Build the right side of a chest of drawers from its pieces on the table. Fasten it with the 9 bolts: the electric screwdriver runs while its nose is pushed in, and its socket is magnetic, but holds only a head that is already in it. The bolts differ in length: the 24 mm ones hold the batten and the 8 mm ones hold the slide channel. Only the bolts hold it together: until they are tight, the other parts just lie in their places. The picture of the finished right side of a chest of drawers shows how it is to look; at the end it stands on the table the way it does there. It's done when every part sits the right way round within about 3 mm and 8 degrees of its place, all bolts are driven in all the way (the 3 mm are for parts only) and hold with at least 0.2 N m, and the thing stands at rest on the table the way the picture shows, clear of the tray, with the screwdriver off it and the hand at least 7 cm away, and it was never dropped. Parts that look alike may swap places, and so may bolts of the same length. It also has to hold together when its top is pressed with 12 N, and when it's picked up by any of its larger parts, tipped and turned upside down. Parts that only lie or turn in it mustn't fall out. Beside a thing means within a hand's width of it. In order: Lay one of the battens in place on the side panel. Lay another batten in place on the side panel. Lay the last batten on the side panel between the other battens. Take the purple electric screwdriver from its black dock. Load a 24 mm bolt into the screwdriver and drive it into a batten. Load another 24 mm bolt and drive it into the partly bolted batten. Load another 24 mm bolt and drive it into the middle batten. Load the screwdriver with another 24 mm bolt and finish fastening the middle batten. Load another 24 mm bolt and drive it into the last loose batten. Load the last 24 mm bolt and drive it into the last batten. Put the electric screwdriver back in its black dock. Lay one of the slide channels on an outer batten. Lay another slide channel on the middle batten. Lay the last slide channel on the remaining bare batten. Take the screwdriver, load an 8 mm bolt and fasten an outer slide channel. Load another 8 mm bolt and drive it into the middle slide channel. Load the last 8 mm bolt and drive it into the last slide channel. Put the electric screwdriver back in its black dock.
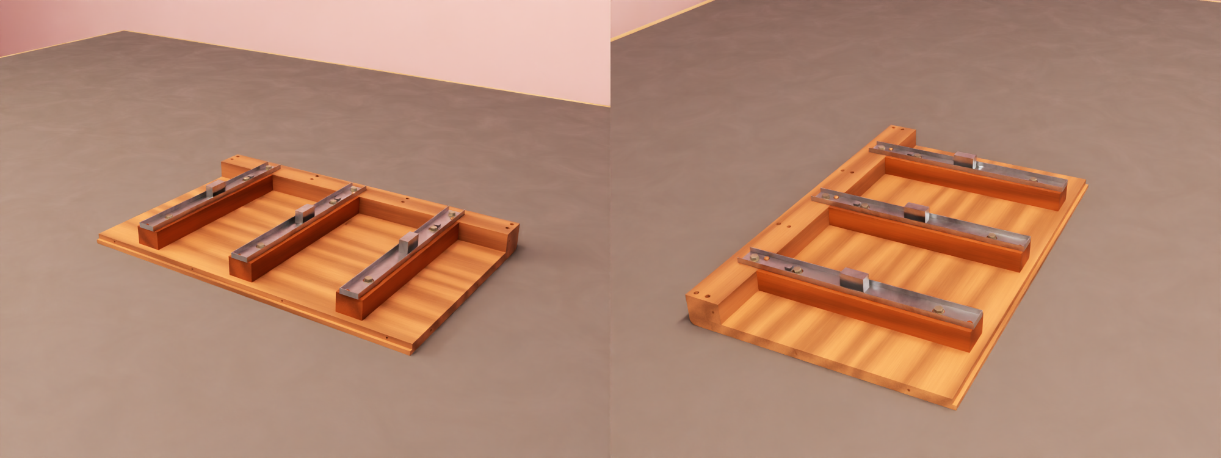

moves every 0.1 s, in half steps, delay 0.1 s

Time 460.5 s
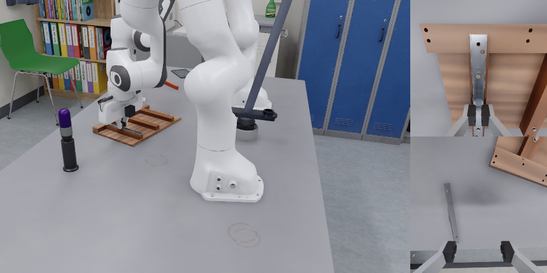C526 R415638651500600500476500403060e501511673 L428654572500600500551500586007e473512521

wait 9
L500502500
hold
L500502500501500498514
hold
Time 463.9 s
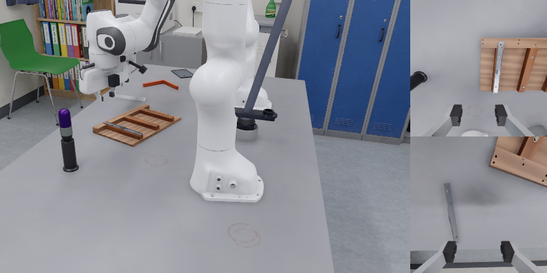C526 R415638651500600500476500403060e501511673 L419621559501600501551499586045e495499506

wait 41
R497502503499500498465
R493506510498500491500
R483512524496500484500
R473518536494500476500
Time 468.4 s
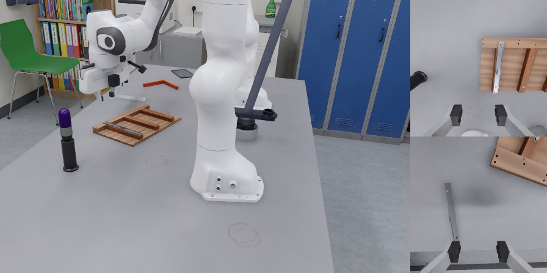C526 R414639652504600499476500403035e499513675 L419621559501600501551499586045e495499506

R464526548493500467500
R456530554490500462500
R455532556491500460500
R457534554492500462500
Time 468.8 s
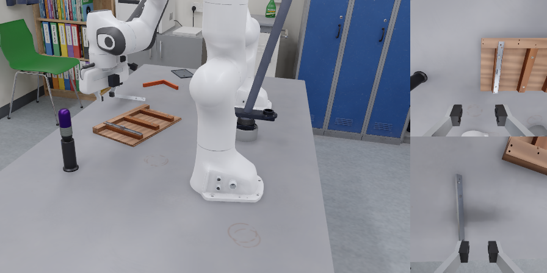C526 R407644661525597494477500403025e489522680 L419621559501600501552499586045e495499506

R467536543492500469500
R478538533494500476500
R488538521498500485500
R494536507
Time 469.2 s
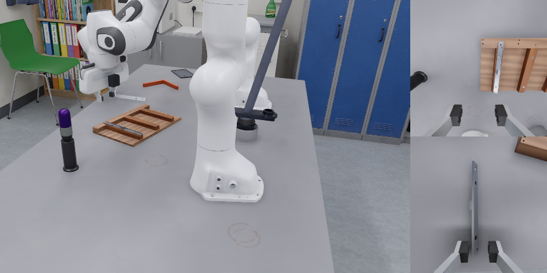C526 R400652671548587488477500403025e476543684 L419621559501600501552499586045e495499506

R498530499
R499524498
R498518499
R498512499
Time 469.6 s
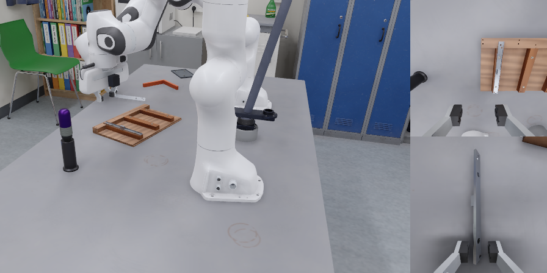C526 R400658671549586489477500403025e474546684 L419621559501600501551499586045e495499506

R499508502
R499504502
hold
hold
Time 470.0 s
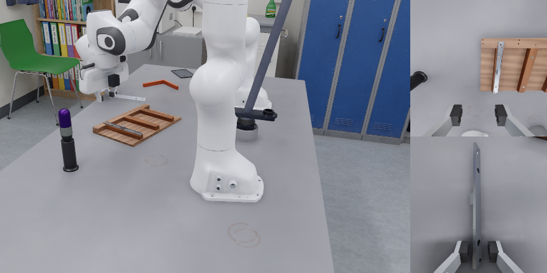C526 R399660671549587489477500403025e474547684 L419621559501600501551499586045e495499506

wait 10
R500500500500500500475
hold
hold
hold
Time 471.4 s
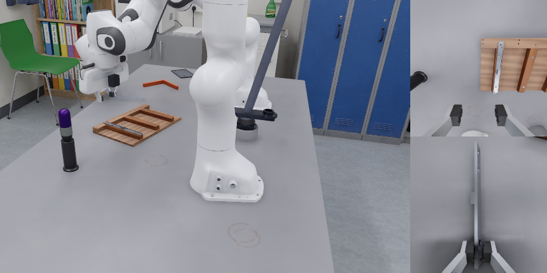C526 R399659671549587489477500403005e474547684 L419621559501600501552499586045e495499506

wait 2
R500498500
R500490500
R502480501
R502468499500502500500
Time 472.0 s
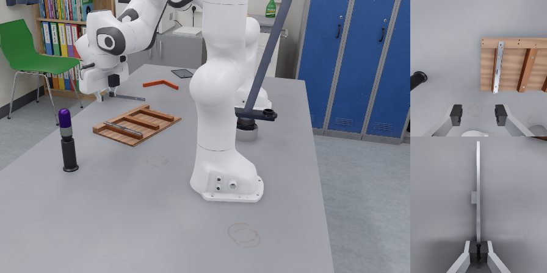C526 R399658671549587489477500403004e474546684 L419621559501600501552499586045e495499506

R505460497500504500500e514474508
R506450493501510502500
R508448488501520504500
R512448480503532505500
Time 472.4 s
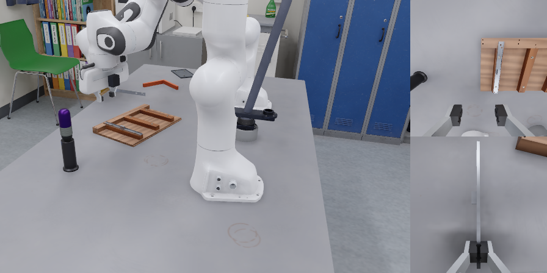C526 R401649670547587487471501404004e479538685 L419621559501600501551499586045e495499506

R521456479505542505500
R525462472504552507500
R526470468502558507500
R526474468498562506500
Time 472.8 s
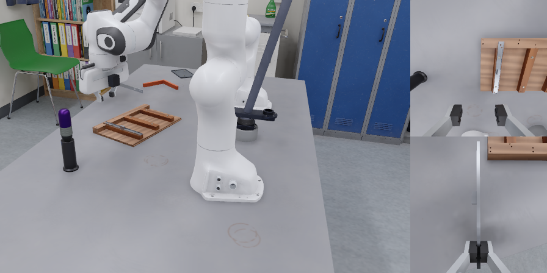C526 R404641666538590477445502416004e485528685 L419621559501600501551499586045e495499506

R528474468497564503500
R528472468494564500500
R526470466492562498500 L499498502500500500497
R526470466489562495500 L500492508502496501507
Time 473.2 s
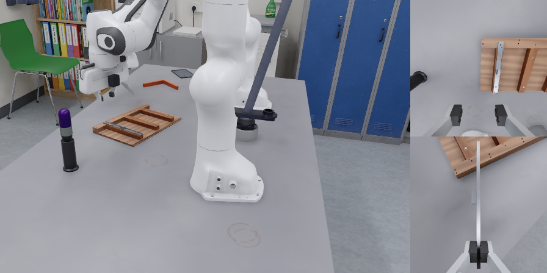C526 R410635658518590460410499456004e497515682 L419621559501600501551499586045e495499506

R527470462486560492500 L501484519503492503500
R529470465482560489500 L503472532507488504500
R528468466480558488500 L508460544511486505500
R526466468479558486500 L510450559515480506500
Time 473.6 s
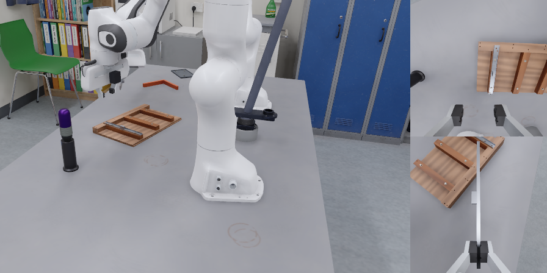C526 R416628651502584446400503501004e507508679 L419617564499600505545496589042e499498505

R522468465475556485500 L511442570517476505500
R522470465472554482500 L512438576518474503500
R526470466471552479500 L513434579520474504500
R528468466467550478500 L514432577520474504500
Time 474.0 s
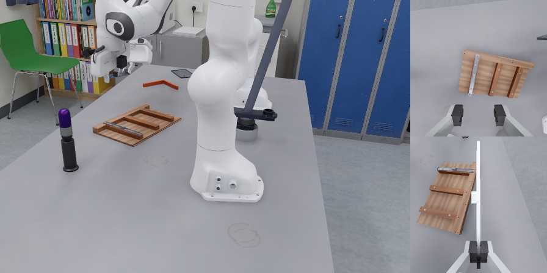C526 R421623644487575435408516536004e513505676 L421606577494599515531488594042e503498505

R529468465465548478500 L510428576522474504500
R527470464463544475500 L513430579522476502500
R527468462462542474500 L515432579523476500500
R529466465458540473500 L512442574521478500500
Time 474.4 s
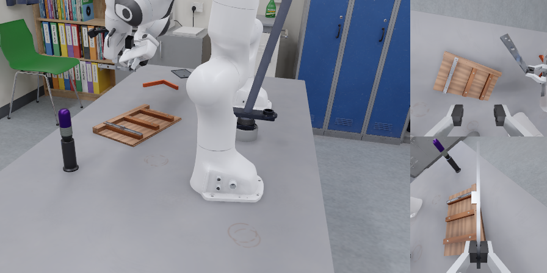C526 R427616637473561426432542559004e522501671 L424591594487595528513474596042e508497505

R528466466458538471500 L507456569519480499500
R528468468458532471500 L503478563516484501500
R525472470460528474500 L497498555513488499500
R521478477463522477500 L494520542508494500500
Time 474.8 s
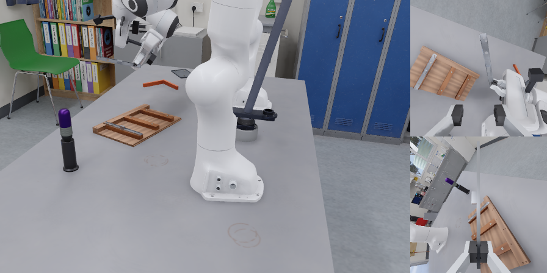C526 R433609629462544419461572557004e530499667 L426582609483591538498461592042e507498506

R516482482469516483500 L491532531504498501500
R512486489479510488500 L492538521502500501500
R506492493488506492500 L491534516
L495526511
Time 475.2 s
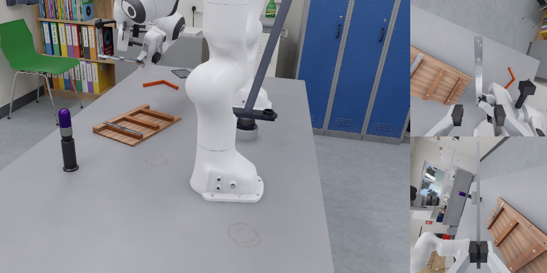C526 R436605625456531416480588543004e534498665 L424587616482590540495458591042e500499511

R501500498498500499500 L498516508
L499508504
hold
hold
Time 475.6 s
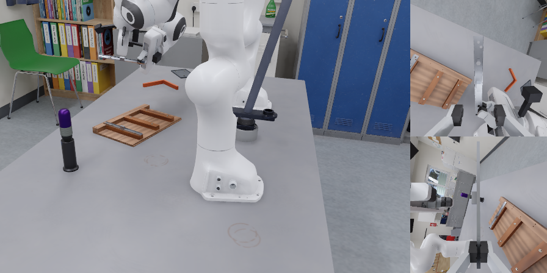C526 R437605625455530416482589541004e534498665 L423591618482589541495458590042e496500513

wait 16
L499502502
L497508503
L496516507498498501500
L495524511496498501500
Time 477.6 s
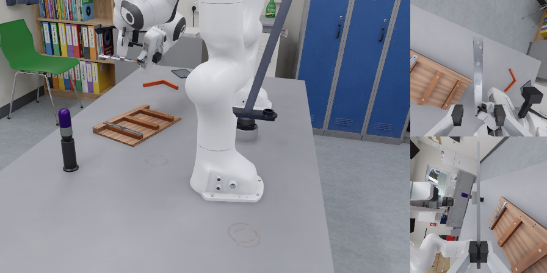C526 R437605625455530416481589541004e534498665 L423592618482589541495458590042e496501513

L494530513496500501500
L490532512496500501500
L493528510
L493522509
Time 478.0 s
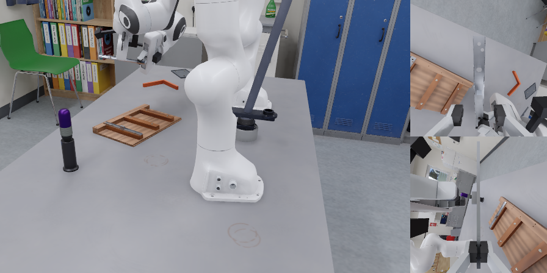C526 R437605625455530416481589541004e534498665 L422598620481591538494461592042e490503516

L496514507
L496508505500498500500
L499504504
hold
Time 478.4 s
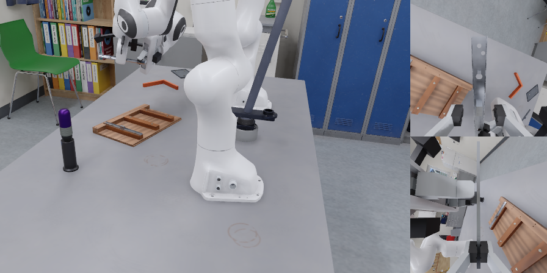C526 R437605625455530416481589541004e534498665 L421601622480591537494461592042e488504518

hold
L501500498500500500460
L501500498500500500460
L500500500500500500460
L500500500500500500465
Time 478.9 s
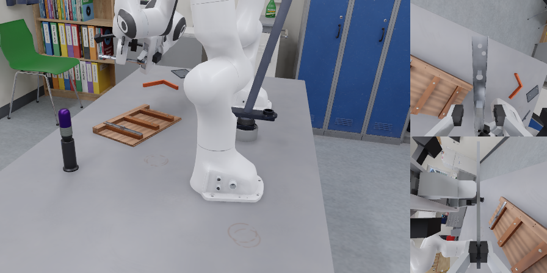C526 R437605625455530416481589541004e534498665 L421602622480591537494461592035e488504519

hold
hold
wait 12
R499498502500502500538
hold
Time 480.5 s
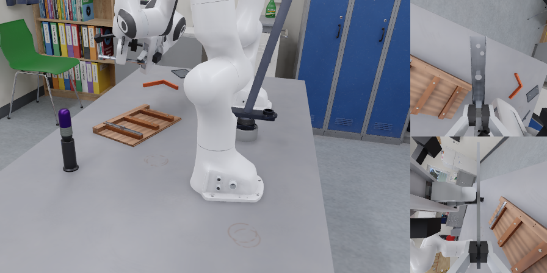C526 R437605625456530415481589541004e534498665 L421602622480591537494461592007e488504519

hold
hold
hold
hold
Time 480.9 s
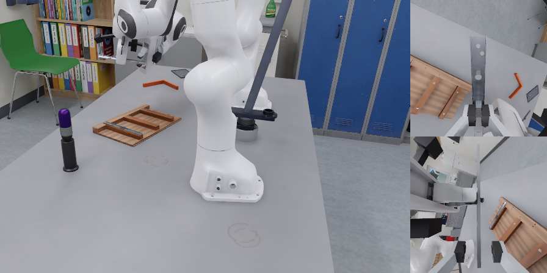C526 R437605625455530416482589541042e535498665 L421602622480591537494461592007e488504519

R503500503
R507498510
R512494522
R519490535500498500500
